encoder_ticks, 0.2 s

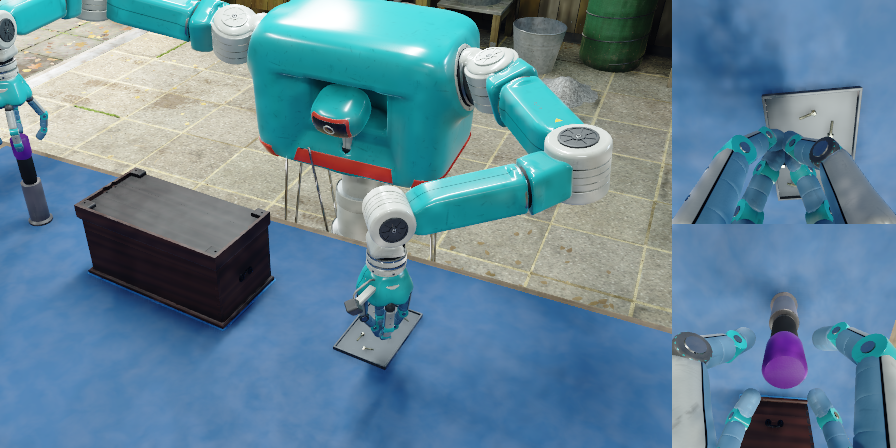R joints 72 96 -63 89 103 -93 -125, 432 -541 193, 0 0 -100, -72 69 0, 60, tips 0 -37 123, 37 0 123, 0 36 123, -37 0 123. L joints 79 59 -77 98 -91 81 2, 489 248 60, 0 0 -100, 59 -81 0, 0, tips 0 5 124, 7 0 124, 0 -5 124, -6 0 124. Torso joints 349. Base. Camera 1286 546 837, -75 -36 -56, -43 90 0
2865,3142,1336,3064,3215,993,629,60,0,-37,123,37,0,123,0,36,123,-37,0,123,2952,2716,1173,3168,1015,2968,2071,0,0,5,124,7,0,124,0,-5,124,-6,0,124,349,0,0,2048

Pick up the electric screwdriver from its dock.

2824,3139,1325,3079,3206,1047,632,60,0,-37,123,37,0,124,0,37,123,-37,0,123,2952,2716,1173,3167,1015,2968,2071,0,0,-12,113,-17,0,107,0,18,107,17,0,107,349,0,0,2048
